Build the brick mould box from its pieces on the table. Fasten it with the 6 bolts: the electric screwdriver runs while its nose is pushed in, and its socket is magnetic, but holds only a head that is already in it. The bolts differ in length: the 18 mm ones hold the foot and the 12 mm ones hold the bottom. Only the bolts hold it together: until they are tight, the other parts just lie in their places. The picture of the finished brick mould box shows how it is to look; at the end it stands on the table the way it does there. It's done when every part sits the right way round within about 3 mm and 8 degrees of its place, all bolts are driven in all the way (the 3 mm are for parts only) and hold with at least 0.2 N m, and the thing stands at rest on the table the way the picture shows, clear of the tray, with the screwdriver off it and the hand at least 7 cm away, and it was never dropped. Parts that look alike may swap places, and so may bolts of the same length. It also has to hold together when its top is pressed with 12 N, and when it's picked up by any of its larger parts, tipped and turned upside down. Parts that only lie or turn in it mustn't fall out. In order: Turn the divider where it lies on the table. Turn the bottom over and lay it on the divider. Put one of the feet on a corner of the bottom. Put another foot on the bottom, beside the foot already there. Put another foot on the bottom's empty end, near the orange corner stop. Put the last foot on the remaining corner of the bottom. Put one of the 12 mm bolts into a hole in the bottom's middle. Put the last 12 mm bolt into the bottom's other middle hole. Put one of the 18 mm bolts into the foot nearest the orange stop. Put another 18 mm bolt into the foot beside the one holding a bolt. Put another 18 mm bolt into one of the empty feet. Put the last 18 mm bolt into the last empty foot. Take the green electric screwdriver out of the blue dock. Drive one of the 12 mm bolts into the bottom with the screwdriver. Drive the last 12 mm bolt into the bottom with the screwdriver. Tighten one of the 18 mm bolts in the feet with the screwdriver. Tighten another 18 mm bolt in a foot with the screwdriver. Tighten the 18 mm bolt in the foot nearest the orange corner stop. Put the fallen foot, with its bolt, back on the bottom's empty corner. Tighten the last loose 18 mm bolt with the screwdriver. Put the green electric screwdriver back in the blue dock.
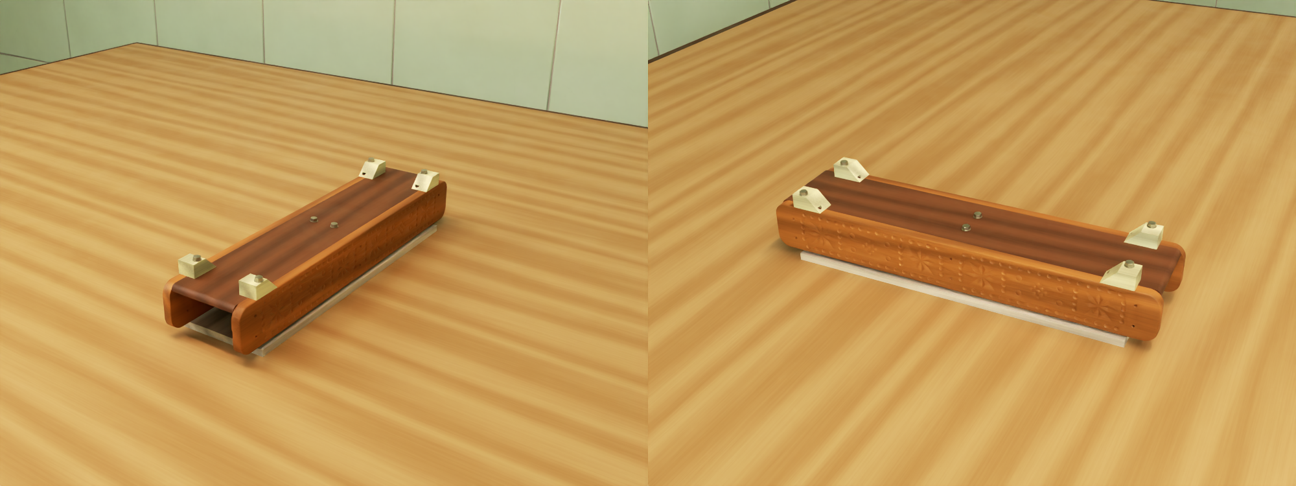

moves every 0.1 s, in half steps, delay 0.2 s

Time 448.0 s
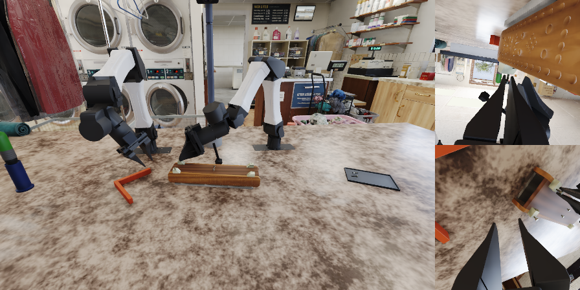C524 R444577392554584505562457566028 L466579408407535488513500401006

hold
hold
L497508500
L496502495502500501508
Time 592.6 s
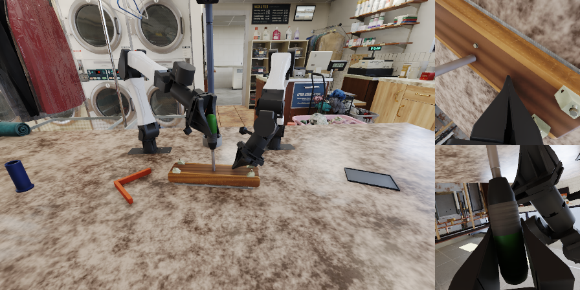C524 R500551392570542442564499577033 L514585396444581485582557504000

hold
R463610533529500535500
R464608534
R465606532528500537500
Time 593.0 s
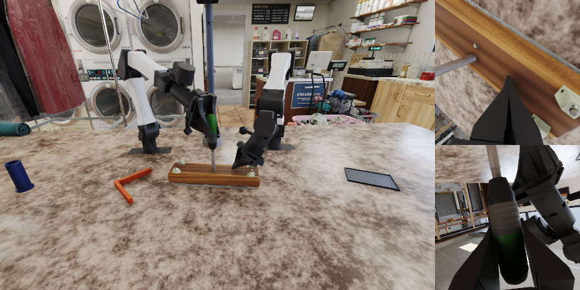C524 R500551392570542442564499577033 L514585396444581485582557504000

hold
hold
hold
hold
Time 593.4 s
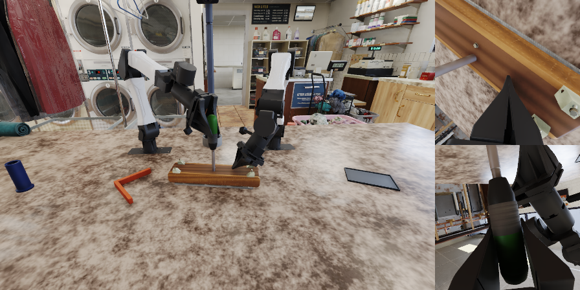C524 R501552392570543443563500578033 L514585396444581485582557504000

R463606533
R463606533526502536500
hold
R462606530
hold
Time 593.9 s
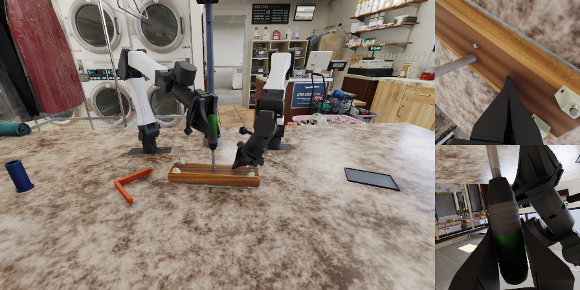C524 R501552392570543443563501577033 L514585396444581485582557504000

hold
R462608530
R462610530
hold
R461610531
hold
hold
R462612530
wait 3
R466598528524502532500
R476566520518500523500
R484534513511500512500
R494504505504500505500
R502476501497500498500
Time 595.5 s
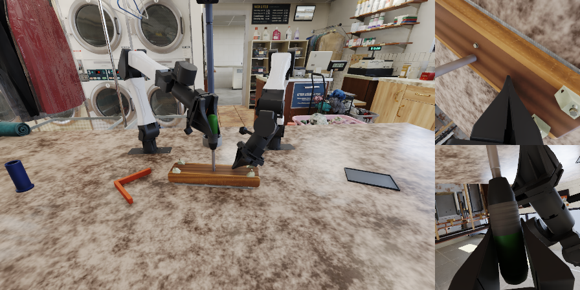C524 R501551392570542442564500577033 L514585396444581485582557504000

R506448495489500488500
R510424492484500481500
R511408491480500479500
R512394489477500477500
R513380492475500473500
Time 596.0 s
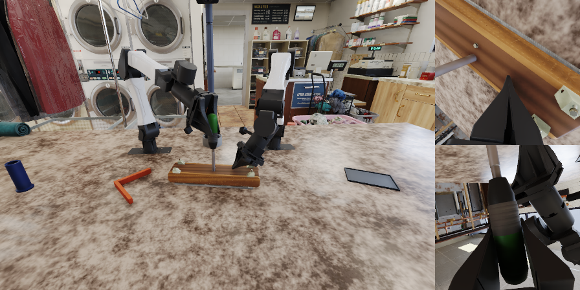C524 R501550392570541442564500577033 L514585396444581485582557503000

R513372492473500472500
R513378492
hold
R510428492
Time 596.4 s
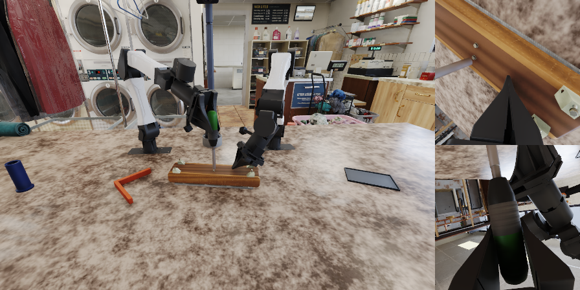C524 R501544392572536440564501577033 L514585396444581485582557504000

hold
hold
hold
hold
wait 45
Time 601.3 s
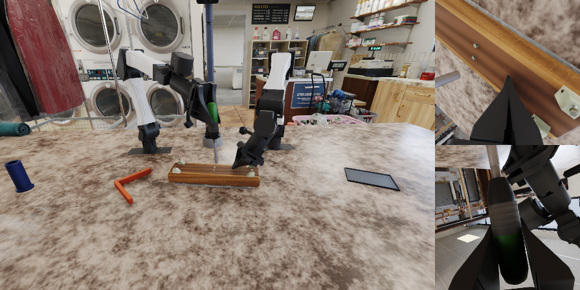C524 R501541392572534440564501577033 L514585396444581485582557503000

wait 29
L543570523
L535560520510498475500
L528548512508498481500
L519536508505500486500
L508522506503500492500
L504506501500500497500
R513438492486500485500 L501490496497500500500
R524432490486498488500 L501478496494502501500
R542428488487498491500 L503464495495500504500
R572432484487496494500 L514446490498492510500
R593442482490494498500 L530436485499480519500
R606448481492492501500 L555450480503468527500
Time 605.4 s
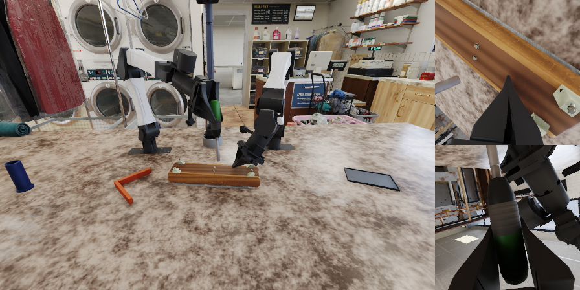C524 R505539392572536441563502578033 L514582396442580486581559504000

R610450479491492503500 L571476486505462531500
R613452478491492503500 L570504498507464529500
R607456479492492501500 L553520505506474523500
R592458484491494499500 L531526505504484515500
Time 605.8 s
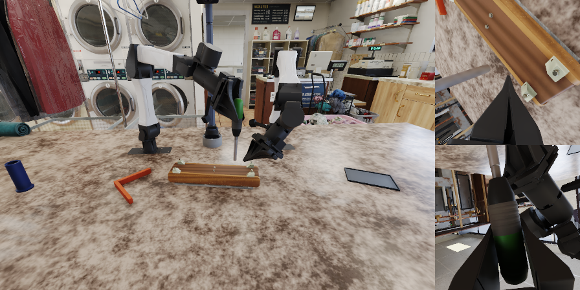C524 R522538390572543445558506581033 L525575393434571474568570521000

R575460484491496496500 L513526502504492508500
R556466486492496494500 L504516501
R544472486492498494500
R532478486491498491500
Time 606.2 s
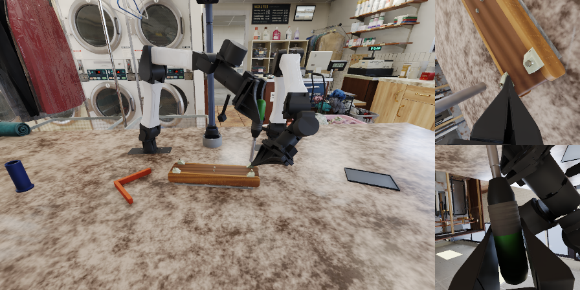C524 R537539388571548449554509584033 L531580393432567469560575528000

R522474486
R512454486487500484500
R508442486487500481500
R505444489
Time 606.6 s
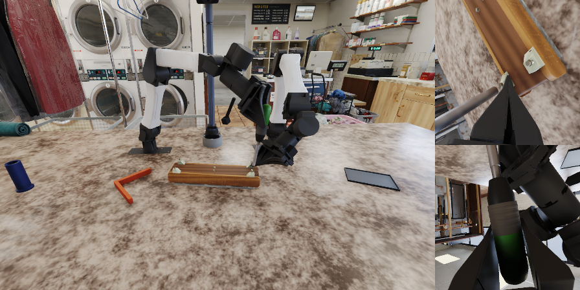C524 R539541387570550449554510584033 L531580393432567469560575528000

hold
hold
hold
hold
R506438492
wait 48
R509444491 L500510503
R511462491492500487500 L500516503503500502500
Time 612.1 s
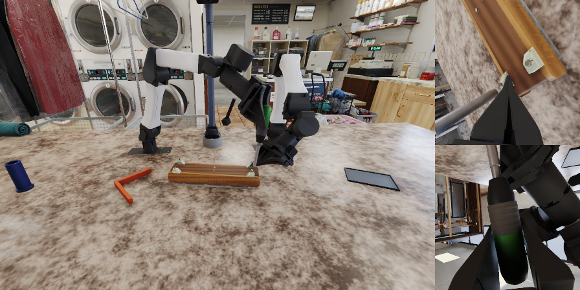C524 R539542386570550449554510584033 L531580393432567469560575528000

R514474490492500490500 L503522502502500501500
R514476490 L503522502
R512476486495502489500 L506522502501500498500
R510478482 L511532505505500493500
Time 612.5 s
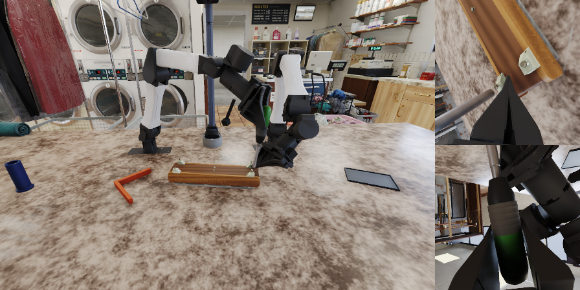C524 R539543387570550449554510584033 L531583393432567470560574529000

R509478484494502491500 L518542510508498489500
R507474483 L521550515510498485500
R509474484 L528564519515496479500
R509476484 L532572525517496475500
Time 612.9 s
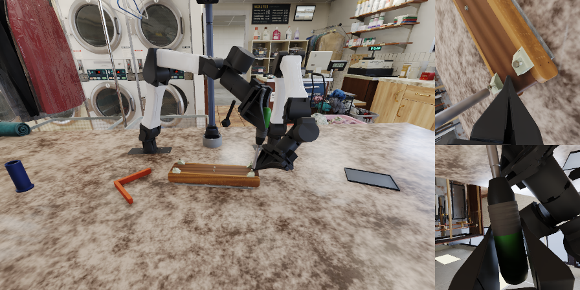C524 R539544386569551449554510583033 L532584393433568470561573529000

R509476487 L535576527518496474500
R509476487 L535578527
R511476488494502491500
R512476489 L534576528519496472500
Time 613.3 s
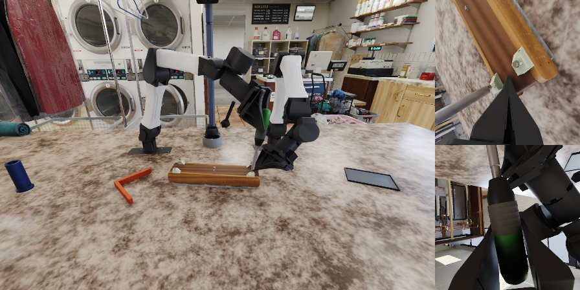C524 R538545386569552449554510583033 L532585393433568470562573529000

R511474491
R506468492
R500462493
R499462494
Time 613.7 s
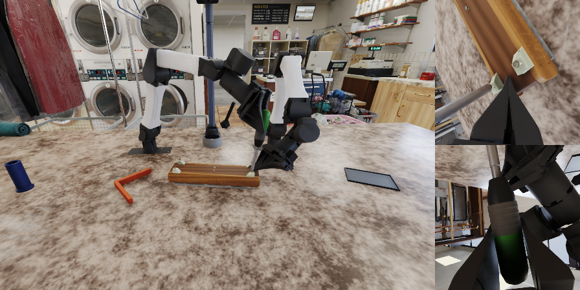C524 R538545386569552449554510583033 L532585393433568470561573529000

R498464496
R496464495494502491500
R495464494
R495464494
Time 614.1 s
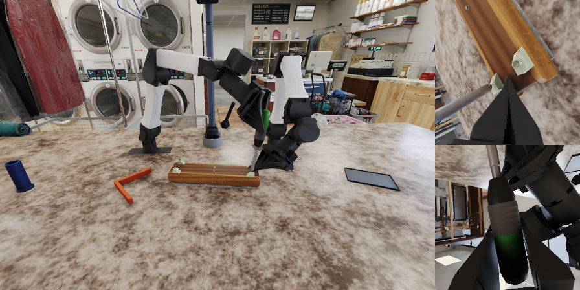C524 R538545386569552449554510583033 L532585393433568470561573529000

R493464493
hold
hold
hold
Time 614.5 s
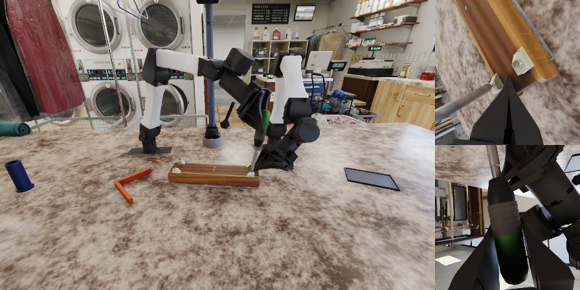C524 R538545385569552449554510583033 L532585393433568470561573529000

R493464495
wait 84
R493464495494502488500
R490462493494502484500
R486464492494502481500
